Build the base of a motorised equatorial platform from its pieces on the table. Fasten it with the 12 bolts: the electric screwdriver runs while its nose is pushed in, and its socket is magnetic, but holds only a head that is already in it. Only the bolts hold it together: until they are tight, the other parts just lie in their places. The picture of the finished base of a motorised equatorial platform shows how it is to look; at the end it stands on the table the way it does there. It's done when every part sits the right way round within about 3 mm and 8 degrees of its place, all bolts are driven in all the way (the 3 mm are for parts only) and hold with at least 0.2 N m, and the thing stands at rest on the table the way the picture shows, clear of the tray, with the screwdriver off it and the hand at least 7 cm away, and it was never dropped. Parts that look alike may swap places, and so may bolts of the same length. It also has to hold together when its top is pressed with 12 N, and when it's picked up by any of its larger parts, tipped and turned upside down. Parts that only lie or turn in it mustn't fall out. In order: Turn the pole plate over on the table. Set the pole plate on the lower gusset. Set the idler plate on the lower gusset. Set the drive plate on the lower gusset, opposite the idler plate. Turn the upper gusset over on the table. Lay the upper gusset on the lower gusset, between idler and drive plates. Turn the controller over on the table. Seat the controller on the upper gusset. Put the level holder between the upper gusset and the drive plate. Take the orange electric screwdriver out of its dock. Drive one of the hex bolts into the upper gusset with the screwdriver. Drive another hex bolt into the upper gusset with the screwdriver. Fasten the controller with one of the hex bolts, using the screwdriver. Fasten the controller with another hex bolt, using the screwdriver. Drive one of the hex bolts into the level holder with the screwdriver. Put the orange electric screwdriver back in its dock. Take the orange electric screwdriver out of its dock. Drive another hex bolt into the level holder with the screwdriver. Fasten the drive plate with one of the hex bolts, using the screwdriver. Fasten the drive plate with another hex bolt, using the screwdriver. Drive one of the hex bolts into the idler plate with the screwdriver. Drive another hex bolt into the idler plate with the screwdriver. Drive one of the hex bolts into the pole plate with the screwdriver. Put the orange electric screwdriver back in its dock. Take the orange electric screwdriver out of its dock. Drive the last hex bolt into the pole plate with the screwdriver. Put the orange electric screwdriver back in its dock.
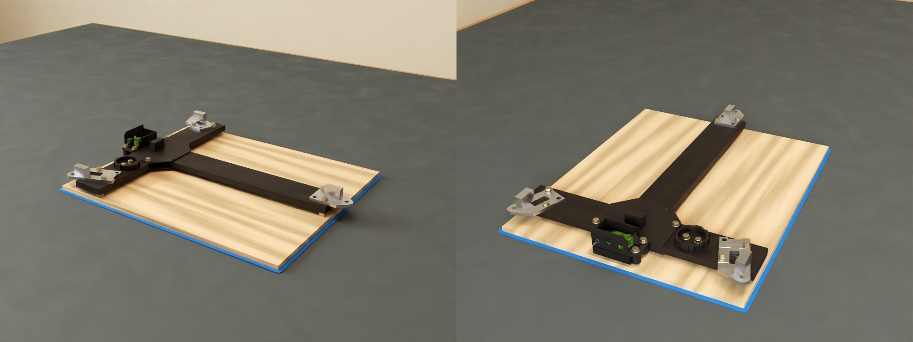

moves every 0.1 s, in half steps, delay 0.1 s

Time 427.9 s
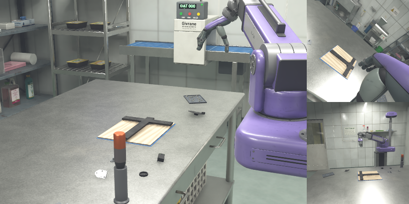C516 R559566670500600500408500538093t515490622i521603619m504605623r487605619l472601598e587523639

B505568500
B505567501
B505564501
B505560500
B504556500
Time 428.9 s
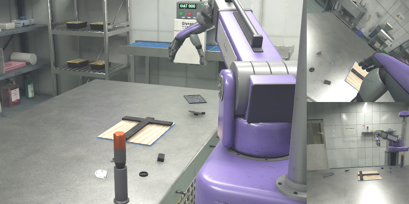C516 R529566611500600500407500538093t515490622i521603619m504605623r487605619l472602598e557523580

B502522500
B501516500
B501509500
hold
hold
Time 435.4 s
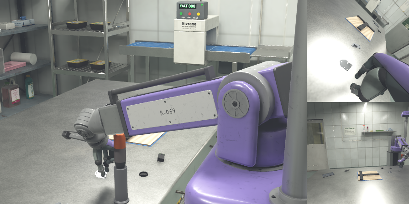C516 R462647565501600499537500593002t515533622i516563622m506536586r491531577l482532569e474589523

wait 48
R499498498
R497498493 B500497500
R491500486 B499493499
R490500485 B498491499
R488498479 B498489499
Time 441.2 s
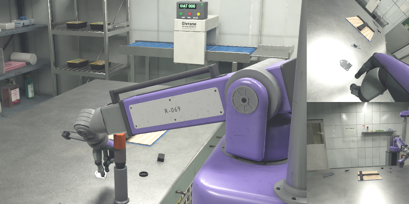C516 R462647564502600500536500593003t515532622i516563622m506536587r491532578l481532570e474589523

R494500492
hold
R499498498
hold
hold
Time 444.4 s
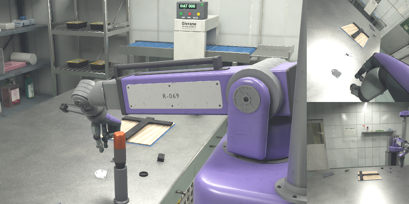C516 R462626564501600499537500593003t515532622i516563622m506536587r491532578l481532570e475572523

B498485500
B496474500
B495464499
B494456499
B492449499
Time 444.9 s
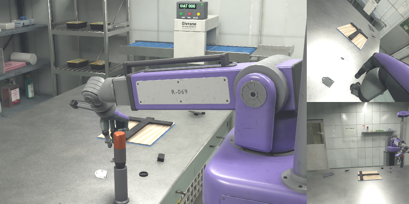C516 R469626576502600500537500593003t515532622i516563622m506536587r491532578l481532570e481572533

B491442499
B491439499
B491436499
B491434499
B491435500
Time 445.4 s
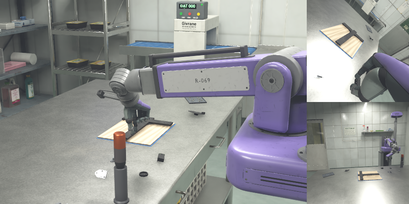C516 R487626605501600500537500593003t515532622i516563622m506536587r491532578l481532570e498572560

B490436500
B491440499
B492447499
B493454499
B494462499
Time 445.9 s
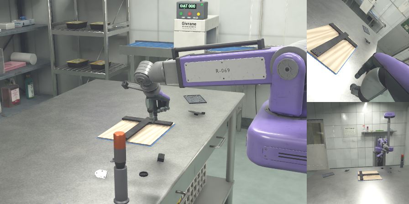C516 R504626634501600499537500593003t515532622i516563622m506536587r491532578l481532570e516572590

B496471500
B497481500
B499491500
hold
hold
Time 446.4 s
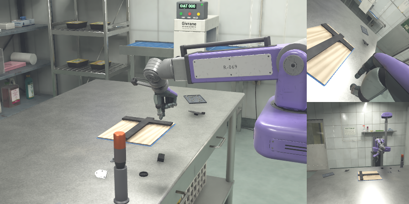C516 R510626643501600499537500593003t515532622i516563622m506536587r491532578l481532570e523572602

hold
hold
hold
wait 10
R498500496498500501500
R488504484495500504500
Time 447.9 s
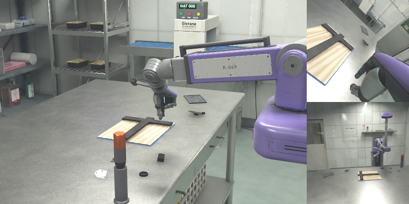C516 R510626643501600499537500593003t515532622i516563622m506536587r491532578l481532570e523572602

R476508467490498507500
R461514450485498511500
R450520437480498514500
R445524426476498516500
R441524422472498516500
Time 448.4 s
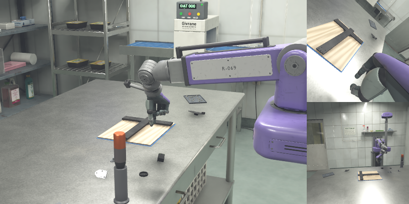C516 R500630630493599487535515592003t515532622i516563622m506536587r491532578l481532570e519572597

R438524421472498516500
R437524424471498514500
R436524422470498512500
R434524421470498512500
R438524421469500510500
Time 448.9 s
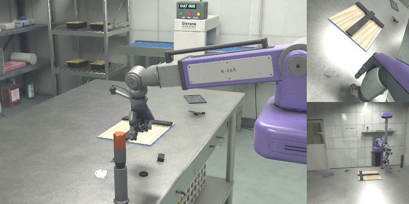C516 R482637608482591463531541586003t515532622i516563622m506536587r491532578l481532570e510575591

R441524422469500510500
R439526423469500508500
R439530427469500508500
R448532438471500505500
R462532454479502501500
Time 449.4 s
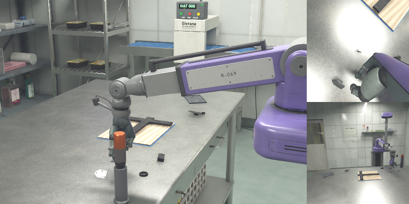C516 R465644587475576440527564571003t515532622i516563622m506536587r491532578l481532570e498581586

R480530472487502502500
R494526487
R500514496
hold
hold
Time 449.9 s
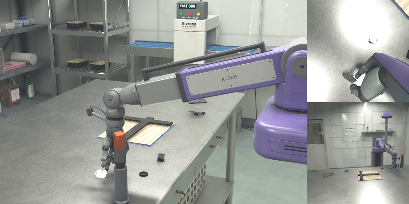C516 R461650581474572435528570566003t515532622i516563622m506536587r491532578l481532570e493588585

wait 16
R503502501
R504508503
R503510501
R501508497
R501504493
R500502491
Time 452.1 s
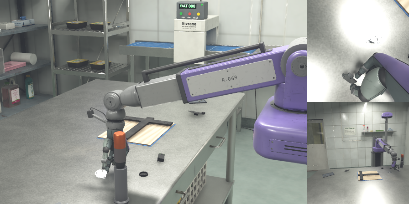C516 R461652581474571435527570566003t515532622i516563622m506536587r491532578l481532570e493590585

R498500490
R498498490
R498498492
hold
hold
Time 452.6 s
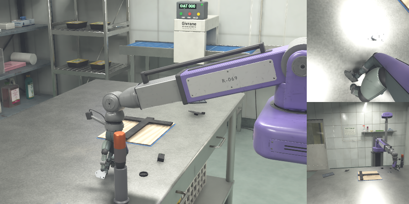C516 R460653578474572435528570566003t515532622i516563622m506536587r491532578l481532570e492590583

hold
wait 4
Rt500502500i499504501
Rt500505500i500501500
Rt500505500
Rt500504500i500498500
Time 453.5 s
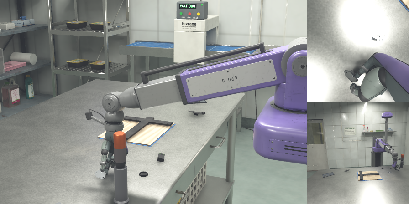C516 R460653578474572435528570566002t515534622i515565623m506536587r491532578l481532570e492590583

Rt500504500i500501500
Ri500501500
Rt500504500i500498500
Rt500504500i500498500
Rt500504500i500499500
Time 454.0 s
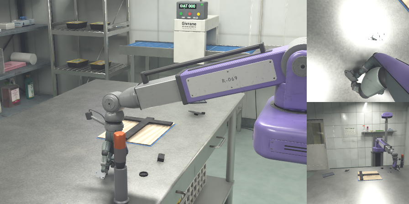C516 R460653578474572435528570566000t515539622i516564622m506537587r491532578l481532570e492590583

Rt500504500i501498500
Ri501496499
Ri501495499
hold
Ri499504501
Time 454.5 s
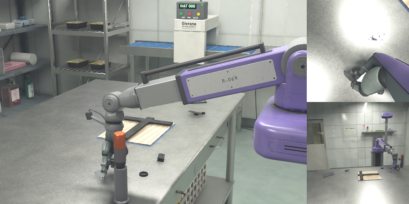C516 R460653578474572435528570566000t515540623i517559621m506537587r491532578l481532570e492590583

hold
Ri499502501
Ri500496499
hold
hold
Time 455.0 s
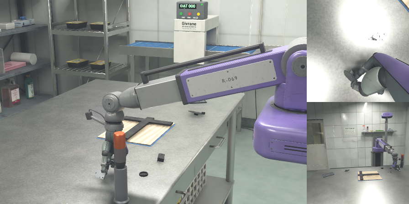C516 R460653578474572435528570566000t515540623i516560622m506537587r491532578l481532570e492590583

Ri499504501
hold
hold
Ri500498500
Ri501496499
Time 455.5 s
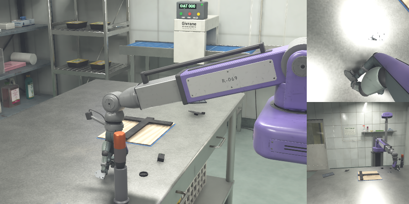C516 R460653578474572435528570566000t515540623i516563622m506537587r491532578l481532570e492590583

Ri501495499
hold
Ri499504501
Ri499504501
Ri499500500
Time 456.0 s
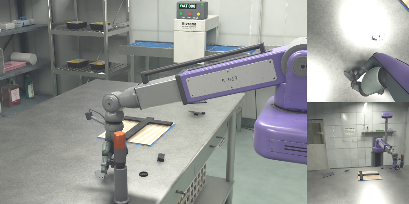C516 R460653578474572435528570566000t515540623i516560622m506537587r491532578l481532570e492590583

Ri501496499
hold
Ri501497499
Ri499505501
Ri499507501
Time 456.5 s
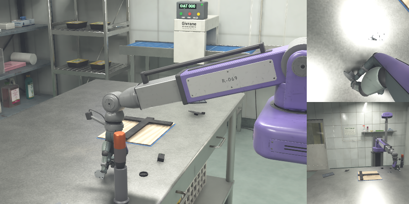C516 R460653578474572435528570566000t515540623i517557621m506537587r491532578l481532570e492590583

hold
hold
Ri499502501
Ri499502501
Ri500501500
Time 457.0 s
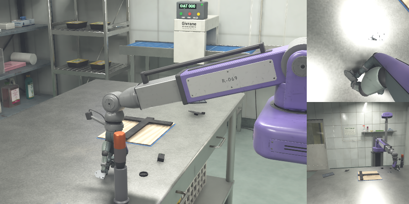C516 R460653578474572435528570566000t516540623i515565623m506537587r491532578l481532570e492590583

Ri500497500
hold
Ri500499500
Ri500498500
Ri501496499
Ri501495499
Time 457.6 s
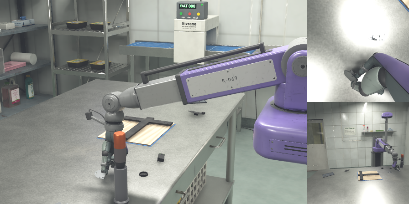C516 R460653578474572435528570566000t516540623i516563622m506537587r491532578l481532570e492590583

hold
Ri499504501
hold
Ri499503501
Ri500497500
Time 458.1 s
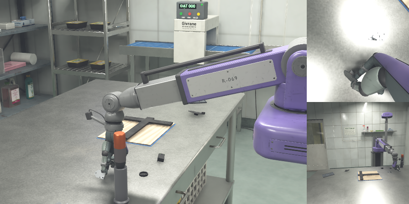C516 R460653578474572435528570566000t515540623i516563622m506537587r491532578l481532570e492590583

Ri501496499
Ri501495499
hold
Ri499504501
hold
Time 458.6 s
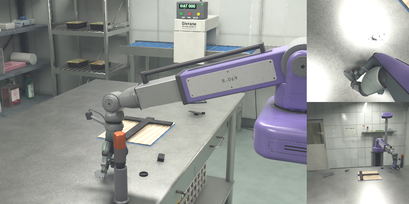C516 R460653578474572435528570566000t516540623i517558621m506537587r491532578l481532570e492590583

Ri500501500
Ri501496499
Ri500497500
Ri499504501
Ri499504501
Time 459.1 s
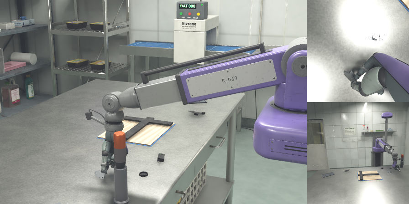C516 R460653578474572435528570566000t516540623i516559622m506537587r491532578l481532570e492590583

Ri500499500
Ri501496499
Ri501495499
hold
Ri499504501
